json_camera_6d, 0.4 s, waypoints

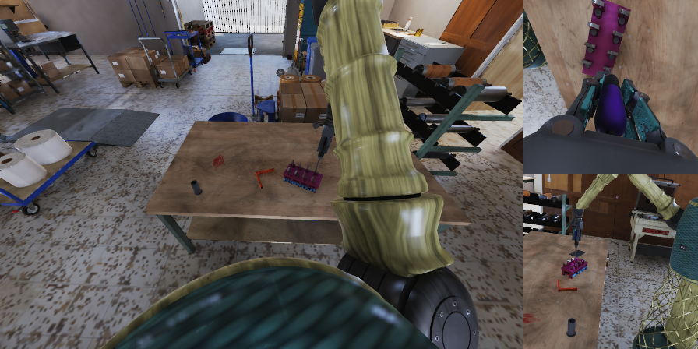R 333 -146 940, -1 68 73, 47 -64 61, 29. Base. Head -27 47. Camera 1618, 0 -68 -73
{"arm": {"position": [0.333, -0.146, 0.940], "rotation": [-0.884, -0.349, 0.310, 0.467, -0.642, 0.608], "gripper": 0.029}, "base": [0.000, 0.000, 0.000], "head": [-0.471, 0.819]}

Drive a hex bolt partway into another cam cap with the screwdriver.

{"arm": {"position": [0.333, -0.144, 0.941], "rotation": [-0.884, -0.350, 0.309, 0.467, -0.643, 0.607], "gripper": 0.015}, "base": [0.000, 0.000, 0.000], "head": [-0.471, 0.819]}
